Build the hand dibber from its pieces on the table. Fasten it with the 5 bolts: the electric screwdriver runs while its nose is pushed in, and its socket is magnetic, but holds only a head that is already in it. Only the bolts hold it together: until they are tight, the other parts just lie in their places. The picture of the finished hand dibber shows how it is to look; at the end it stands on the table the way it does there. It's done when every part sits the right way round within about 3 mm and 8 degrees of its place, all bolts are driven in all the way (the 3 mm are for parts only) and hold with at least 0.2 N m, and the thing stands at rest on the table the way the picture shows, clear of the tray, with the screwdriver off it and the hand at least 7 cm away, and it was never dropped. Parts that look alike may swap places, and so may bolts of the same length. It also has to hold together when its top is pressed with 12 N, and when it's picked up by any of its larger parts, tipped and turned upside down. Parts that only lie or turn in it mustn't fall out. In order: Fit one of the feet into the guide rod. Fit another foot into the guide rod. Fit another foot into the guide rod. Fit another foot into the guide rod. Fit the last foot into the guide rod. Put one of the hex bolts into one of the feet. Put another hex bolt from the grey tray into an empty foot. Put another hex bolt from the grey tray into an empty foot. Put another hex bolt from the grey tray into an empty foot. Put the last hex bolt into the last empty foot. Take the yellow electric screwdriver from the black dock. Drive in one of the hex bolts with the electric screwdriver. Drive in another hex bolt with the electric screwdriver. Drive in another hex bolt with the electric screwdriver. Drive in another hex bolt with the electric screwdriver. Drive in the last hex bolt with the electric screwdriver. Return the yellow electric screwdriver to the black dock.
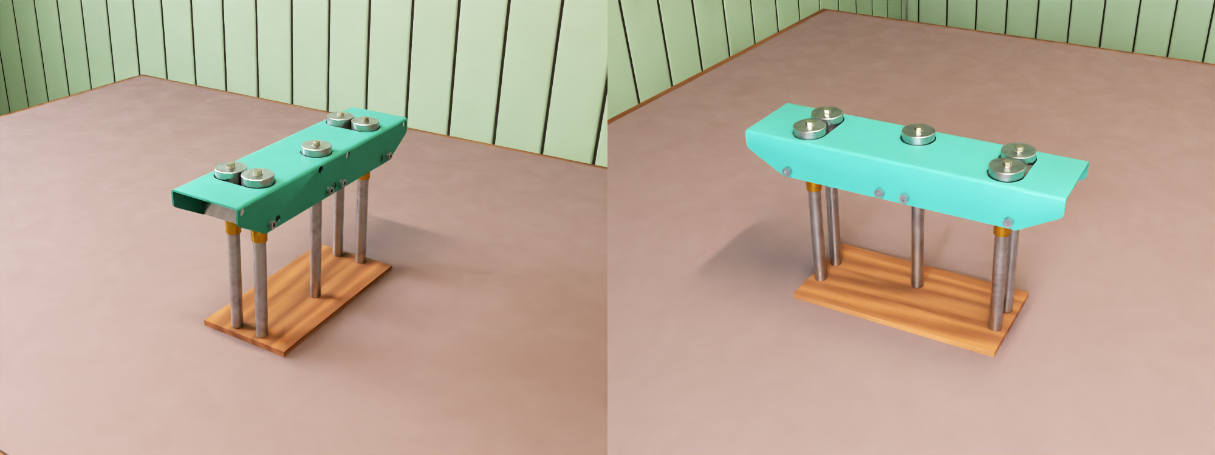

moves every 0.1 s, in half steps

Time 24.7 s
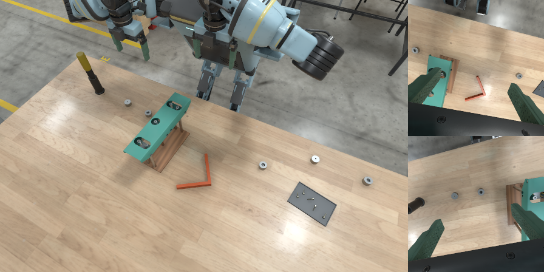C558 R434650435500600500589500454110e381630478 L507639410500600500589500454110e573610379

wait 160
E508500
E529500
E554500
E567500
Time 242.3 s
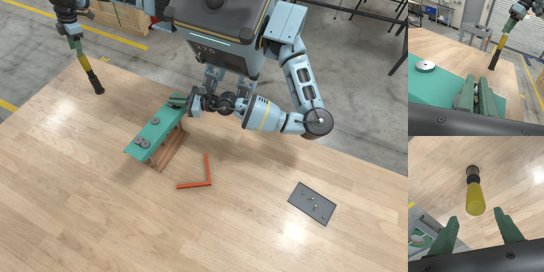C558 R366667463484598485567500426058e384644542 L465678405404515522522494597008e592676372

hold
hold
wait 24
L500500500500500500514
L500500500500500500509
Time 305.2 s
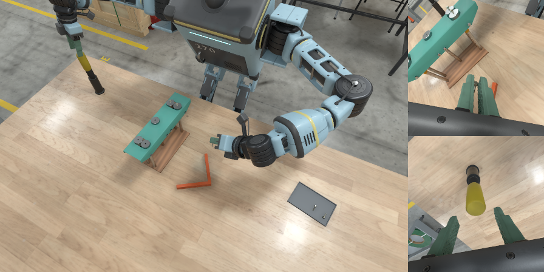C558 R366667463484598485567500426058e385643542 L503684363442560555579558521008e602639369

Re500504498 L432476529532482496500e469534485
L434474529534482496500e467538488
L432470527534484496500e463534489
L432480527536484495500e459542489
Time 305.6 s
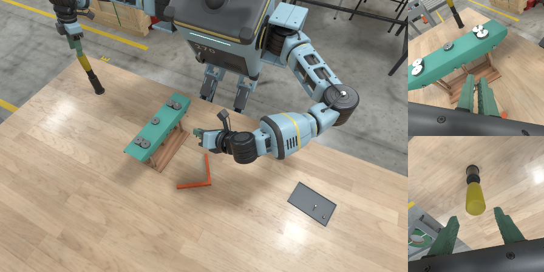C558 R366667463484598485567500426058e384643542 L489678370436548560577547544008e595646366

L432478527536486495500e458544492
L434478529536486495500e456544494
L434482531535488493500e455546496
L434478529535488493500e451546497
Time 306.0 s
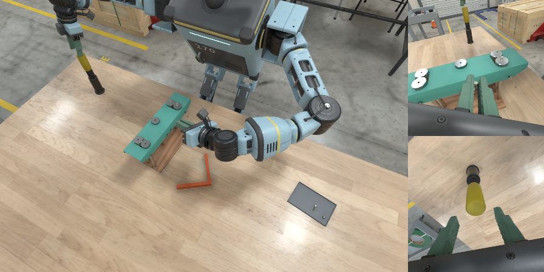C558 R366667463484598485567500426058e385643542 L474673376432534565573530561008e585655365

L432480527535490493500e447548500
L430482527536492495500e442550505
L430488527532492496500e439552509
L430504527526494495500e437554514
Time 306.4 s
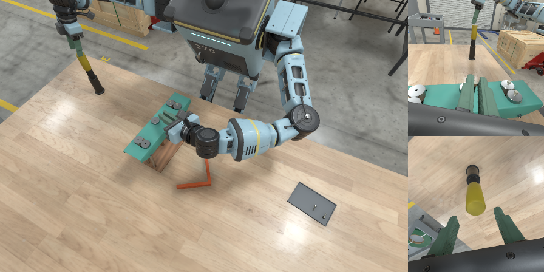C558 R366667463484598485567500426058e385643542 L459670382429520567570509571008e572666366

L443518521518496497500e448548516
L471524509510498498500
L494522501
hold
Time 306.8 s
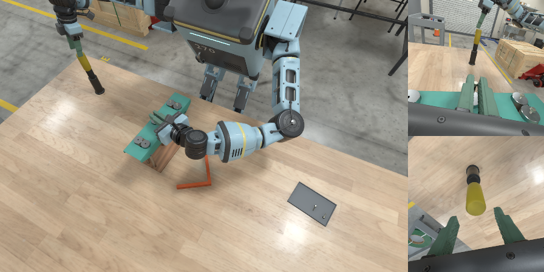C558 R366667463484598485567500426058e385643542 L452674384428515568569502573008e565673368

hold
L500500500
hold
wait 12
L500504500
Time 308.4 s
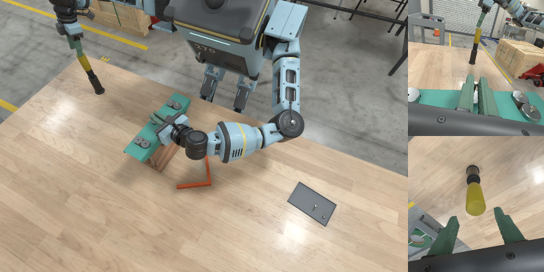C558 R366667463484598485567500426058e385643542 L452674384428515568569502573008e566673368

L502508500
L502510500
L502508500
hold
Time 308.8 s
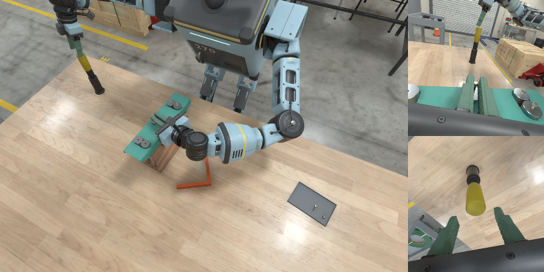C558 R366667463484598485567500426058e385643542 L452676384428515568569502573008e566674369

L502500500
L502500502
L500500502
L498502502
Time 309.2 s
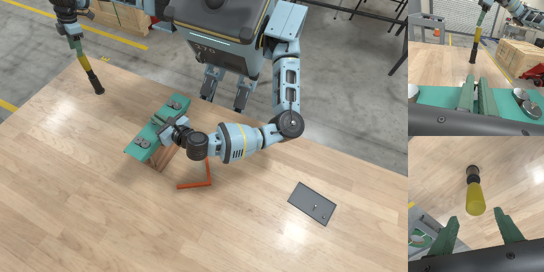C558 R366667463484598485567500426058e385643542 L453676384428515567568502573008e566674369

L496502501
L498502498
L500502498
L504500499
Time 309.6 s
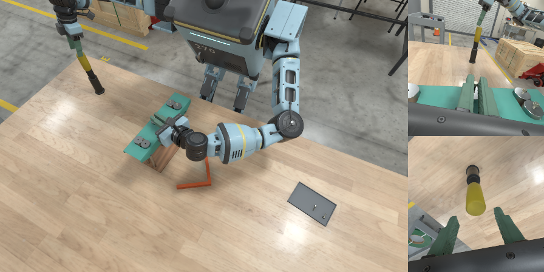C558 R366667463484598485567500426058e385643542 L452676384428515568569502573008e566674369

L504502501
L502502502
L501502504
L498500502
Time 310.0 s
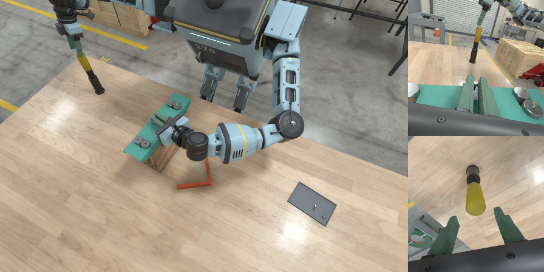C558 R366667463484598485567500426058e385643542 L452677384428515567568502573008e566675369

L498502500
L498504500
L500506500
L502508500
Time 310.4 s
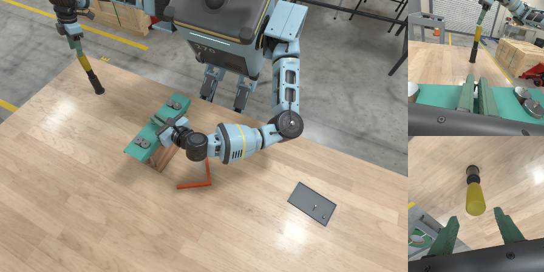C558 R366667463484598485567500426058e385643542 L452677384428515568569502573008e566675369

L502508500
hold
hold
hold
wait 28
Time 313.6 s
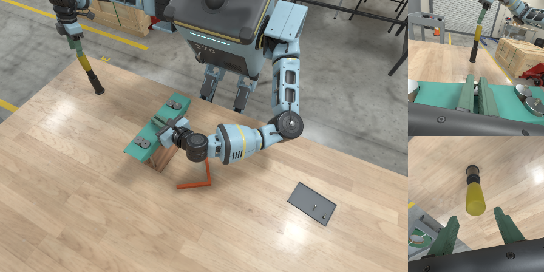C558 R366667463484598485567500426058e385643542 L452678384428515567568502573008e566676369

hold
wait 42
L500500500500500500514
L500500500500500500509
hold
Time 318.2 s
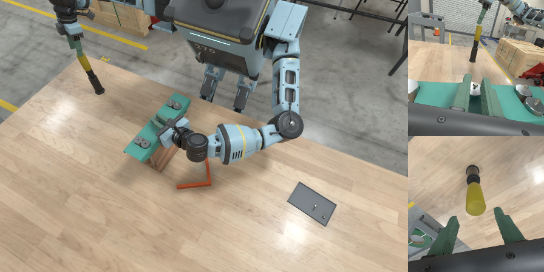C558 R366667463484598485567500426058e385643542 L452678384428515567568502573017e566676369

hold
L502498500
L509492492
L521486482498500500500
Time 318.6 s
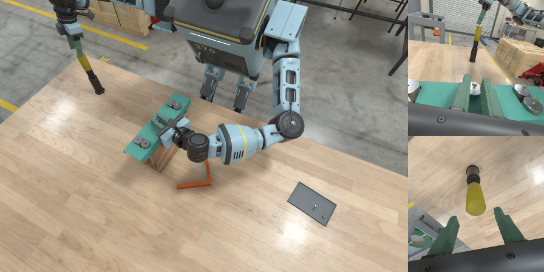C558 R366667463484598485567500426058e385643542 L454677383428515567568502573017e566675369

L545486469490502500500
L568492459482502499500
L581504456471504499500
L586512460465508500500e564470494
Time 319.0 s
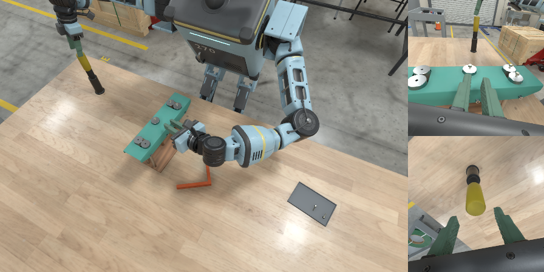C558 R366667463484598485567500426058e385643542 L468677375429527566570514570017e577671368

L588516457463510499500
L590518457463510497500
L590518457463512497500
L590520459463512497500
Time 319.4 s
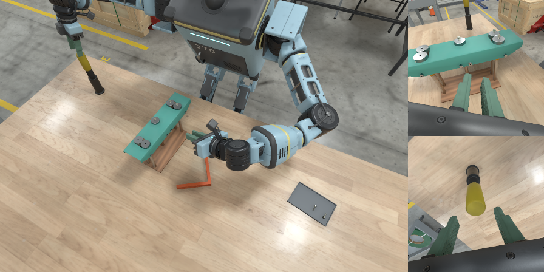C558 R366667463484598485567500426058e385643542 L488681366435545561575530558017e590666368

L588524461465514496500e552476509
L588526461465516496500
L590526461465516496500
L590526461465516496500
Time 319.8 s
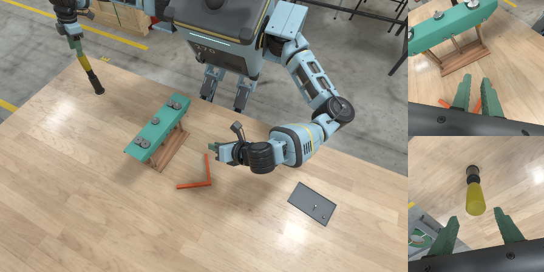C558 R366667463484598485567500426058e385644542 L507686357442562553582542540017e601661370

L590528461466518494500
L591528463468520492500e539480515
L590528461468520492500
L592526458468522494500
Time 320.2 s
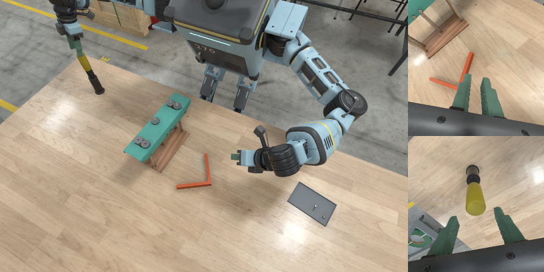C558 R366667463484598485567500426058e385643542 L527692349453576544588545517017e610658374

L592526458470522491500
L592524458470522491500
L592522458470524489500
L594524460472524489500
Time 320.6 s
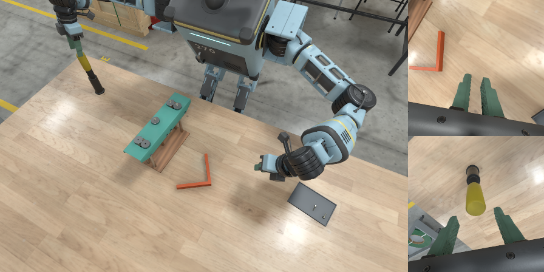C558 R366667463484598485567500426058e385643542 L547697340465588533591540491017e617656378

L592524460473524489500e530484519
L592524460473526487500
L590524461473526487500
L590528461475526486500
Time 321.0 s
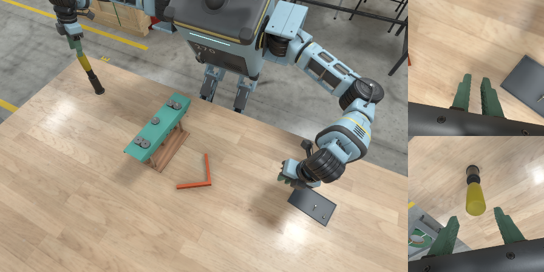C558 R366667463484598485567500426058e385644542 L567702331478595520590528468017e623654382

L590530459477526484500
L590532457477526484500
L590536457477528484500
L588540459479528484500
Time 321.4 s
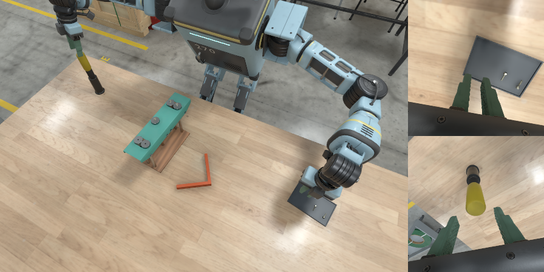C558 R366667463484598485567500426058e384644542 L586709322492599507584511446017e627653385

L579546463483524483500
L566550469487516486500
L537542483493508493500
L515530493
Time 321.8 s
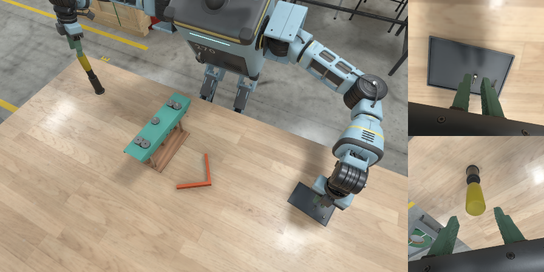C558 R366667463484598485567500426058e384644542 L597719317500600500578500437017e629655387

L502516500
hold
hold
hold
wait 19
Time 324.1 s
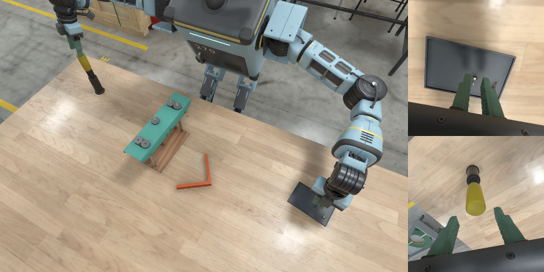C558 R366667463484598485567500426058e384644542 L597720317500600500578500438017e629655387

L500504500
L498510500
L498518500e497498496
L498522500
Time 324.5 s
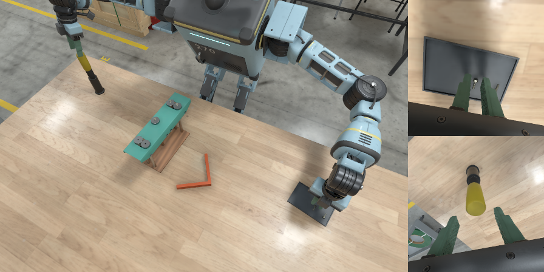C558 R366667463484598485567500426058e384644542 L597723317500600500578500438017e629656387

L500518500
L500516500
hold
hold
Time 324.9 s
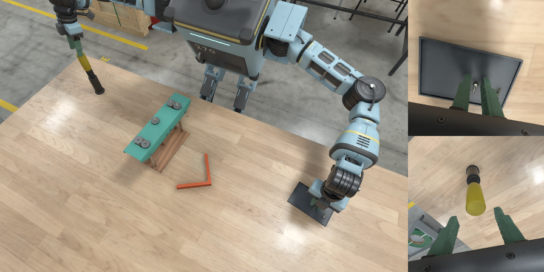C558 R366667463484598485567500426058e384644541 L597726317500600500578500438017e628656386

L500500500500500498483
hold
hold
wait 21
L500492500
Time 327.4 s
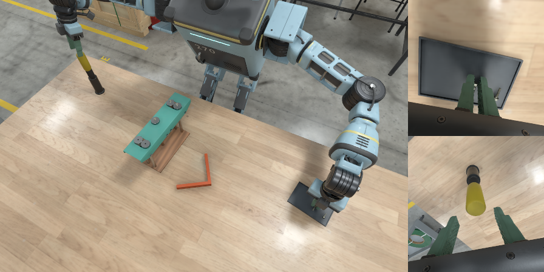C558 R366667463484598485567500426058e384644541 L597726317501600500578499438008e628656386

L500480502
L485464505503496504500
L457452512507490507500
L432446519512484512500
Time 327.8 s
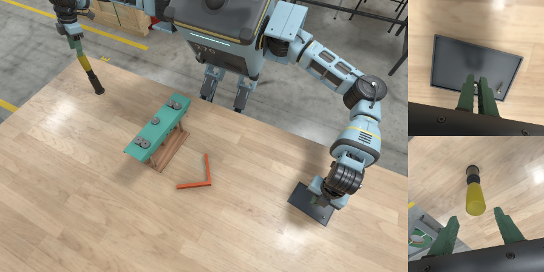C558 R366667463484598485567500426058e384644541 L593719318498600502580503440008e628655386

L415448524517478515500
L405454528521474516500
L398458531523472516500
L396462534523472516500e469498475
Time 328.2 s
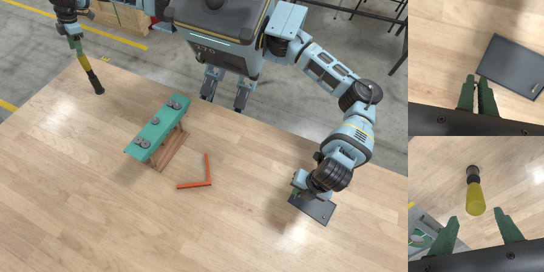C558 R366667463484598485567500426058e384644541 L573708324485598514589519458008e623655381

L396464534523472516500
L396466532525474516500
L396468530527474513500
L398468529528474511500
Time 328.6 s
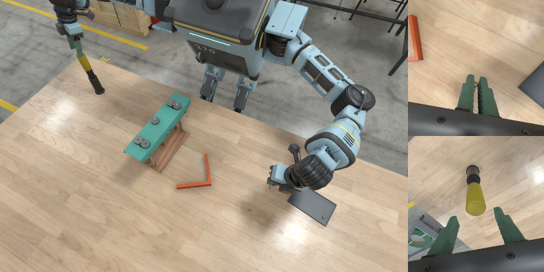C558 R366667463484598485567500426058e384644541 L551701331471592527592535481008e615656376

L398468529528474511500
L398468529528476511500e455504478
L398468529530476511500
L398468529530476511500
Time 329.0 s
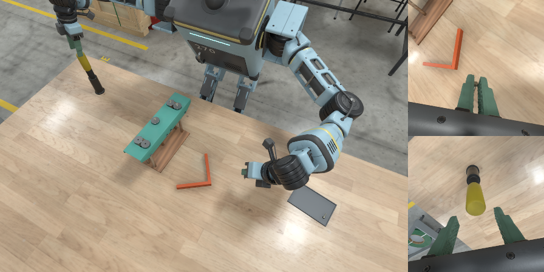C558 R366667463484598485567500426058e384643542 L529694337458582540590543507008e605657371

L398468529530478509500
L398468529532480506500
L398468531534480506500
L398470531534480506500e445506488
